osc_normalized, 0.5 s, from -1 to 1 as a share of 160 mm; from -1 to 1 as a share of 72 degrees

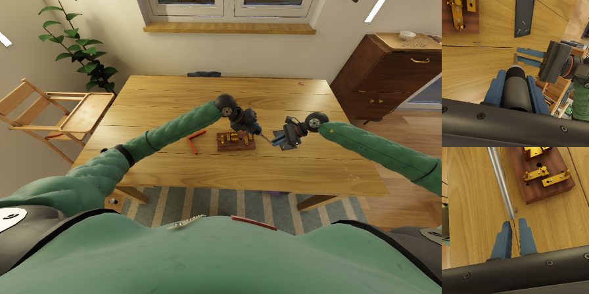R 580 -262 121, 0 62 -79, 100 0 0, 13. L 577 -144 220, 1 -71 -71, 0 -71 71, 31. Camera 132 -1 763, 54 3 -84, 4 -100 0

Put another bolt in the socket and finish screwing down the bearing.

[0.093, -0.176, 0.067, -0.059, 0.014, -0.333, 0.70, 0.279, 0.296, 0.078, 0.358, 0.006, 0.000, 0.62]
